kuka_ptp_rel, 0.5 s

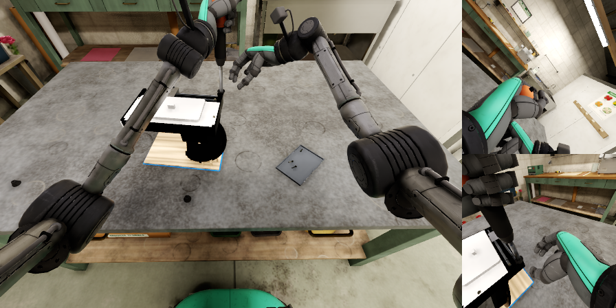R joints 70 8 -22 48 67 -72 2, 679 -29 224, -25 61 -75, 92 39 2, 31, tips 15 24 124, 24 69 125, 6 70 126, -10 40 66, -21 39 59. L joints 53 11 -34 92 6 -29 115, 680 -40 411, 45 -89 8, -89 -46 -9, 0, tips 36 -64 103, 20 -36 70, 5 -35 70, -9 -32 64, -22 -32 59. Torso joints 243. Base. Camera 137 -1 530, 64 -1 -77, -1 -100 0

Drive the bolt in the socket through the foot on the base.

R: PTP_REL {A1 0.15, A2 -0.08, A3 0.00, A4 -0.33, A5 0.01, A6 0.04, A7 -0.14}
R: GRIP(30.6)
L: PTP_REL {A1 -0.28, A2 -0.19, A3 0.02, A4 -0.46, A5 -0.23, A6 0.56, A7 -0.07}
L: SET_index({index_x 0.0, index_y 0.9, index_z -0.9})
L: SET_middle({middle_x -0.4, middle_y 0.0, middle_z 0.0})
L: SET_little({little_x -0.1, little_y 0.0, little_z 1.0})
